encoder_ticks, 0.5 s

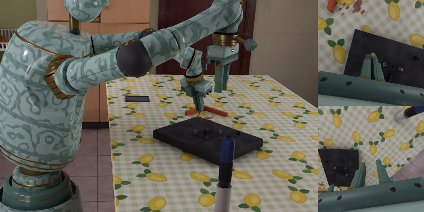R joints 140 51 -98 75 -132 144 6, 570 -380 293, 0 0 -100, -63 -78 0, 26. L joints 116 0 -98 73 119 -113 -32, 610 -4 106, 27 23 -94, 63 -78 -1, 4. Torso joints 163. Base. Camera 211 -1537 617, 15 94 -31, 99 -14 4
3636,2629,928,2900,544,3690,2122,26,3372,2051,930,2882,3402,760,1688,4,163,0,0,2048

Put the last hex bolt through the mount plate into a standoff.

3631,2630,930,2901,545,3687,2124,26,3326,1920,905,2742,3270,811,1597,0,164,0,0,2048
